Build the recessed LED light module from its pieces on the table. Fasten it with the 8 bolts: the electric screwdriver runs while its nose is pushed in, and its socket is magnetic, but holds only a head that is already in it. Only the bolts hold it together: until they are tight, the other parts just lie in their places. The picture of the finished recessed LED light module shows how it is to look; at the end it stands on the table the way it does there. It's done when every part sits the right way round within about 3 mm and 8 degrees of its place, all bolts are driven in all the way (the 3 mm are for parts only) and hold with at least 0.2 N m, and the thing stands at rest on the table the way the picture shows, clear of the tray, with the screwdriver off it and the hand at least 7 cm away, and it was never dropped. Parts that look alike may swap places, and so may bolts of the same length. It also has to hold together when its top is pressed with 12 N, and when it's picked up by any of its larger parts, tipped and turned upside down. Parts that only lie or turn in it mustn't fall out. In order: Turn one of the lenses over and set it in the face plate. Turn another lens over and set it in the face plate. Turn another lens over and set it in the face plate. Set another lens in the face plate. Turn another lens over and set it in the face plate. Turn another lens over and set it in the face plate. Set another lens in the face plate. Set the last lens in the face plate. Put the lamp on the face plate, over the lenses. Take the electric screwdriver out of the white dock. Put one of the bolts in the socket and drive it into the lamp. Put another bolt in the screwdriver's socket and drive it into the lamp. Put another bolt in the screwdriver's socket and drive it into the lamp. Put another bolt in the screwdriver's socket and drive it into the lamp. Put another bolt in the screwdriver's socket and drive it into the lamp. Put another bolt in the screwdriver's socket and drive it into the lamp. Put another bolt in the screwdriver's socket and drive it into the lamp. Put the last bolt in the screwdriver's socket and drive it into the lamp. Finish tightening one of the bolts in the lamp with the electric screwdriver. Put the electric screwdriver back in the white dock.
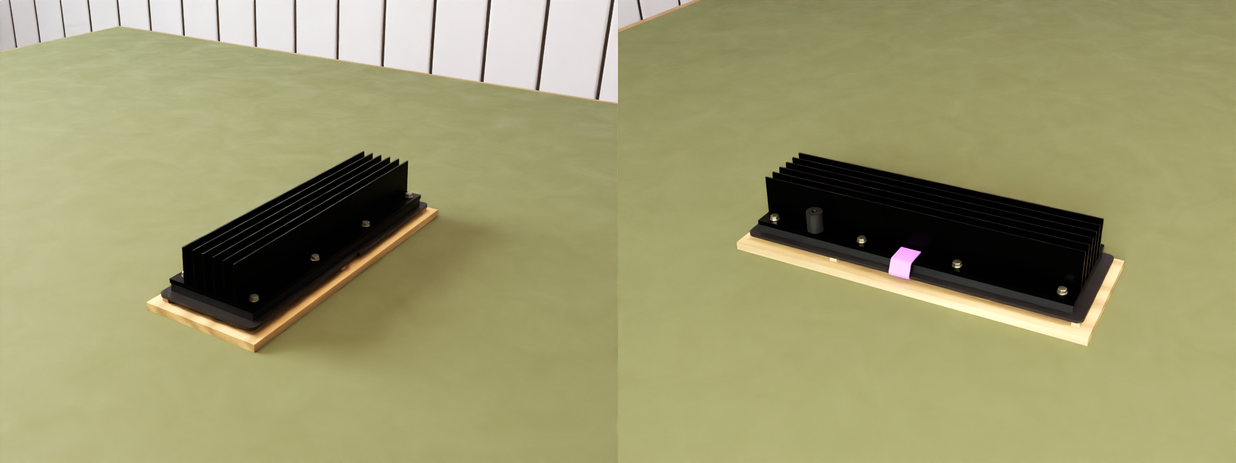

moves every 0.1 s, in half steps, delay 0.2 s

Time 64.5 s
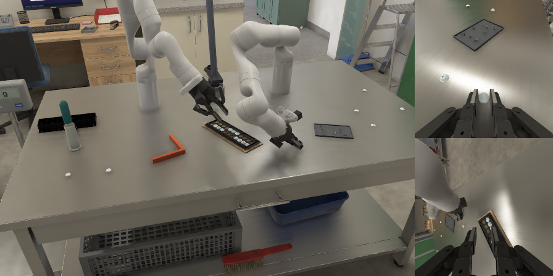C533 R510655529563576484423563495026e428530576 L583691532562570536550500413021e534598573

L502502499500500500496
hold
L500502500500500500495
hold
hold
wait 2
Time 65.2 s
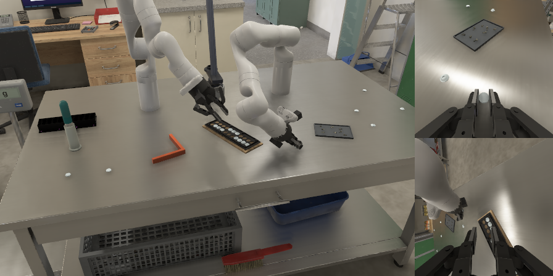C533 R510655529563576484423563495026e428530576 L583691532562570536550500413018e534598573

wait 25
L500500500
L502490499
L500478496499500503500
L492466473493502512500
L479464446488504521500
L471464421483504530500
L468468409482506537500
L467474403480506541500
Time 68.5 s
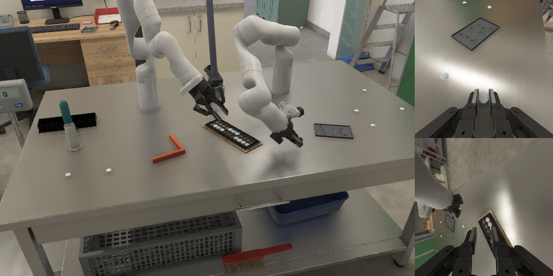C533 R510655529563576484423563495026e428530576 L580684524555578530548500412018e540590572

L463480403478506542500
L463486398478506542500
L463488398478508546500
L462486405478508551500
L458484420476508556500
